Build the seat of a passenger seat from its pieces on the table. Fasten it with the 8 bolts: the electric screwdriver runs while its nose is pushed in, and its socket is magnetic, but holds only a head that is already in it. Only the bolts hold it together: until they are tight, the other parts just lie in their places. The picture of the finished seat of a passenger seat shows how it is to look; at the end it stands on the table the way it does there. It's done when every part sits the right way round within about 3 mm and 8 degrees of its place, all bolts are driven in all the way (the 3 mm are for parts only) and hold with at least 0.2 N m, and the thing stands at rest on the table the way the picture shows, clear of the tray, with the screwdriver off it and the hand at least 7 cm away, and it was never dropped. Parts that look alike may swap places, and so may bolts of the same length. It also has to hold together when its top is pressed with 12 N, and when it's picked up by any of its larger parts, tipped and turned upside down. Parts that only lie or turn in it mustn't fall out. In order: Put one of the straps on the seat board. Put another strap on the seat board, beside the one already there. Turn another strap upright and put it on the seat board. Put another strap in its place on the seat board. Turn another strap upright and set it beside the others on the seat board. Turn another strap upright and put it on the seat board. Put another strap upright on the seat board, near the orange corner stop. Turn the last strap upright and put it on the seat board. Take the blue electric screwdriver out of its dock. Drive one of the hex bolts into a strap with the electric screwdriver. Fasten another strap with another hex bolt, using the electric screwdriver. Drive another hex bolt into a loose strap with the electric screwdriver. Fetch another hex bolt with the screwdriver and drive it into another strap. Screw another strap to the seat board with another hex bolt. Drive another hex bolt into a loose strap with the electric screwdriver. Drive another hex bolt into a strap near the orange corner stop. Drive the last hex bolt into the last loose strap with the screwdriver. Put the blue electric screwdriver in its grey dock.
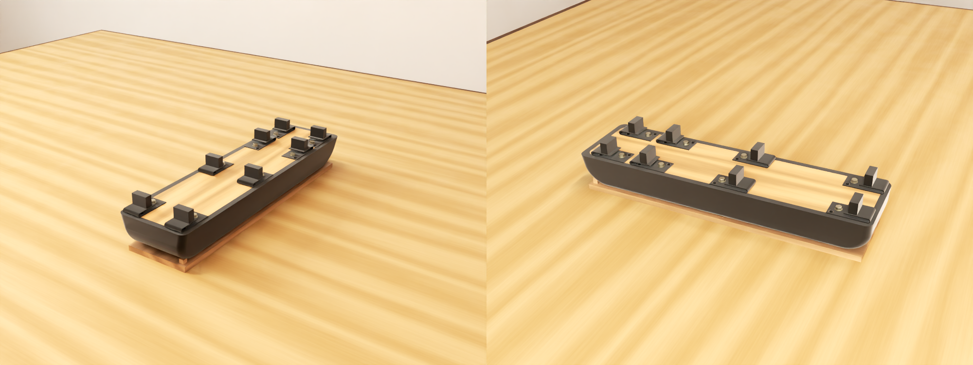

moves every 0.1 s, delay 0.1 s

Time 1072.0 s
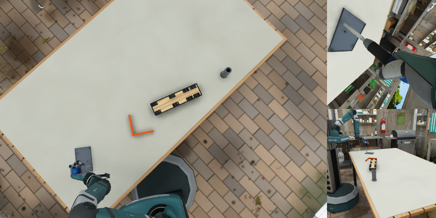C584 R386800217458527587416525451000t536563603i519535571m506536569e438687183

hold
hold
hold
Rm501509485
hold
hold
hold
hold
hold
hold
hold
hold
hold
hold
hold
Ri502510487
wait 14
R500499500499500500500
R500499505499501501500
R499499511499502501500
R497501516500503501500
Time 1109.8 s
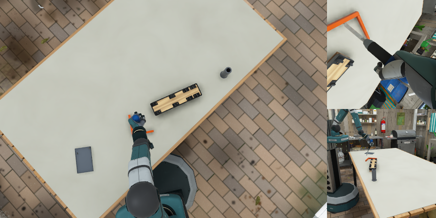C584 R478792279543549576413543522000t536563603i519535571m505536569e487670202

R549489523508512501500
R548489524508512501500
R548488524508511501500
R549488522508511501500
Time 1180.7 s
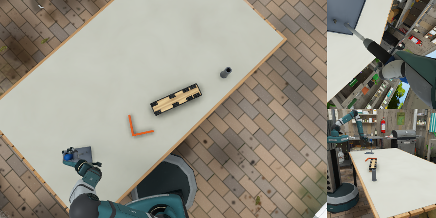C584 R377800235465526590412523459000t536563602i520535571m506536569e438690189

R518505507
R511506504499502500500
R505506502m500509485
R501504500
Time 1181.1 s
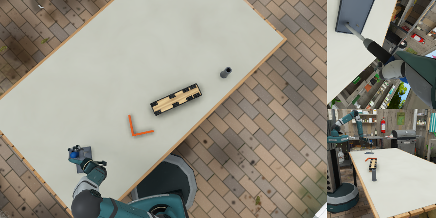C584 R384802237469526591410524463000t536563602i520535571m506536569e440691192

R499502498
R498500496499499500500
R497499494
R496499494500499500500
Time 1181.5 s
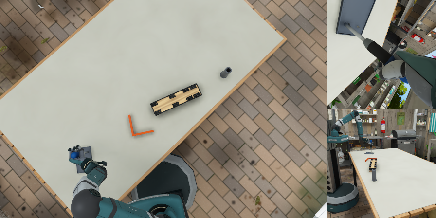C584 R383804236468526591411524462000t536563602i519535571m505536569e439692192

R495499495500498500500
R494500496
R494500497
R495499498499499500500
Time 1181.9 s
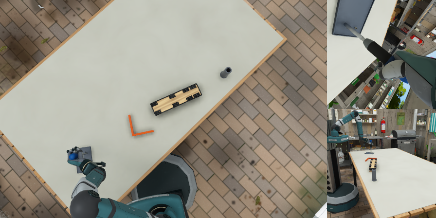C584 R381804235466526591411524460000t536563602i519535571m505536569e438693191

R495499499
R496499499
R498498499
R498496499
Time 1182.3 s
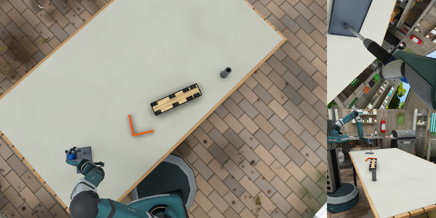C584 R379803235466526590412524460000t536563602i519535571m505536569e438693190

R495493499499499499500
R492491500
R490492501
R491495501
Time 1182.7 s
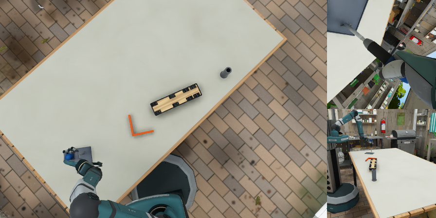C584 R377801235465526590412524459000t536563602i519535571m505536569e438691189

R494497501i502510487
hold
R500499499500500500500
hold
hold
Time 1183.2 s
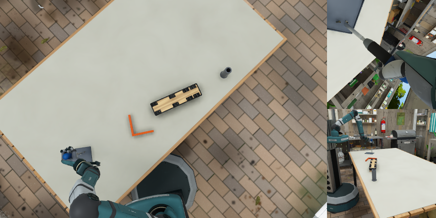C584 R375800235465526590412524459000t536563603i520535571m505536569e438690189

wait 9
Ri501510487
hold
hold
hold
hold
hold
hold
hold
hold
Rm501509486
hold
hold
hold
hold
Ri502510487
hold
hold
hold
hold
hold
hold
hold
hold
Ri501510487
Rm500509485
hold
hold
hold
R503500500
R505501500
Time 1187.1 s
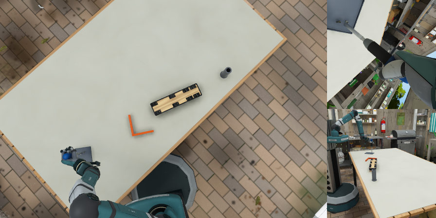C584 R375800235465526590412524459000t536563602i519535571m505536569e438691189

R506503500499501500500
R506506500
R504506500
R502504500500500500500
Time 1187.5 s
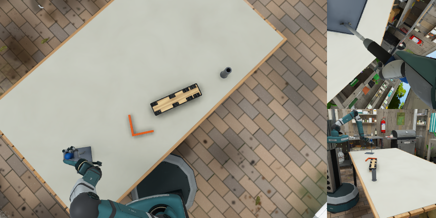C584 R377802235466526590412524459000t536563602i519535571m505536569e438692190

R503503501
R504502503500501500500
R506502506
R509501509501502500500
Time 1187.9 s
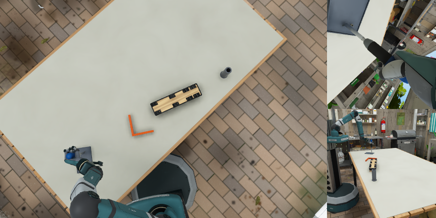C584 R378802236466526590411523460000t536563602i519535571m505536569e438692190

R511500511501503500500i502510487
R513500511501503500500
R511501510
R507501508501502499500
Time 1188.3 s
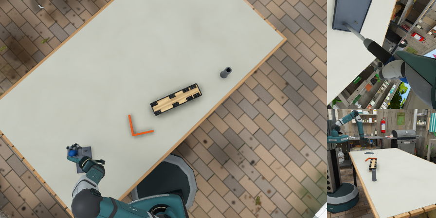C584 R382803240470526592410523463000t536563603i520535571m505536569e439692192

R503501507
R499500506
R498500505
R499500503501500500500
